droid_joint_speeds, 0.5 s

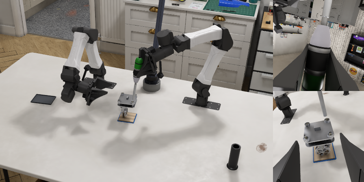R joints 0 20 114 71 14 64, 339 -123 165, -11 97 -22, 99 11 1, 75. L joints 45 -23 118 12 89 0, 333 25 271, 67 -68 -30, 72 70 0, 35. Camera 1810 527 1150, -80 -27 -53, -33 94 2

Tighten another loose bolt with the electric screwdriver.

[0.00, 0.00, 0.00, 0.00, 0.00, 0.00, 0.01, -0.01, 0.00, 0.07, -0.06, -0.01, 0.01, 0.66]
